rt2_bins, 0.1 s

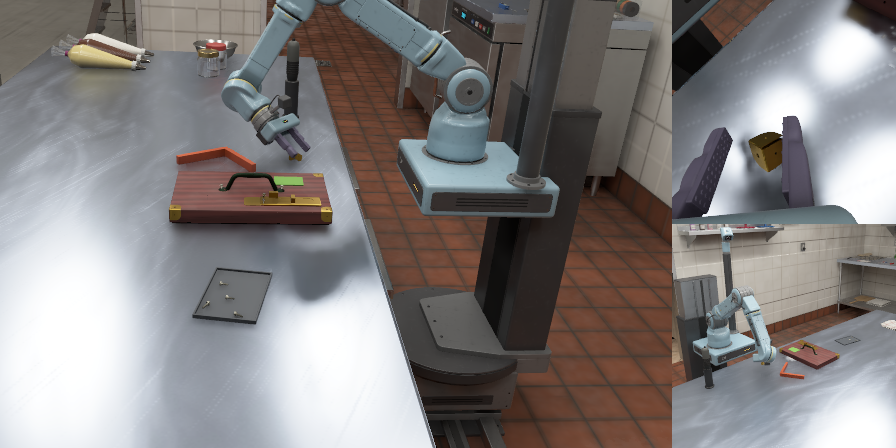R 473 62 27, -64 50 -59, 62 79 0, 44. Base. Camera 581 1622 586, -13 -89 -43, -99 11 7

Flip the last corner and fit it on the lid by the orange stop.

0 129 125 128 128 129 114 94 128 128 128
